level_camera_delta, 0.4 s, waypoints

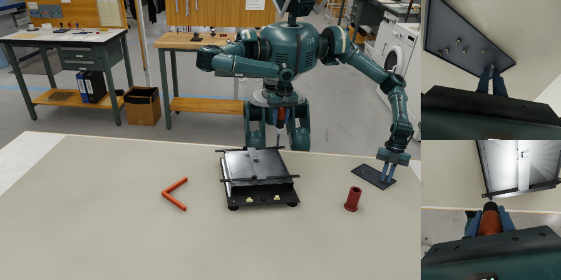R 281 605 1108, 1 100 1, -99 1 -11, 34. L 704 801 962, -19 93 -33, 88 0 -48, 10. Base. Camera 822, -1 53 85, 100 2 0

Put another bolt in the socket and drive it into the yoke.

R500505500500500500466 L500490498513500493501 B500500500
